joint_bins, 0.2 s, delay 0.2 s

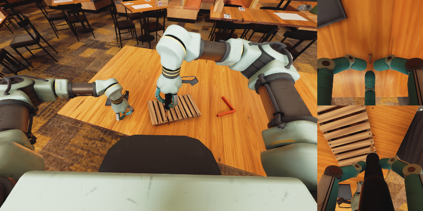R joints 92 19 -80 116 -127 122 85, 397 -31 220, 1 1 -100, -87 50 0, 22, tips 0 -15 146, 22 13 146, -13 8 146. L joints 81 45 -105 111 -129 86 -33, 439 223 13, -1 0 -100, 24 -97 0, 14, tips 0 15 132, 13 -7 132, -13 -8 133. Torso joints 329. Base. Camera 100 3 594, 58 1 -81, 2 -100 0

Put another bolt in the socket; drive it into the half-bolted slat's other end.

128 128 128 128 128 128 128 12 128 128 128 128 128 128 128 128 128 127 128 128 127 128 127 128 24 128 128 128 128 128 128 128 128 128 128 128 128 128
